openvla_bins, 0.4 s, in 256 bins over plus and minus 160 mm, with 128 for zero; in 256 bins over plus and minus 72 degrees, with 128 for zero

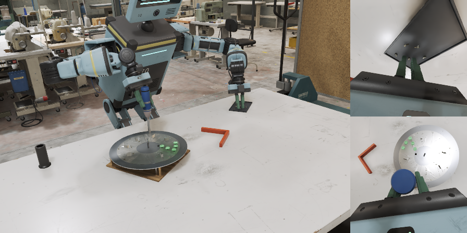R -118 -55 1296, 39 92 -1, -74 31 -60, 34. L 351 -54 1674, 10 99 7, 99 -10 7, 13. Base. Camera 645, -6 -92 -39

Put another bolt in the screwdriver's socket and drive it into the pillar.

129 129 126 128 128 128 0 128 128 128 128 128 128 31 128 128 128
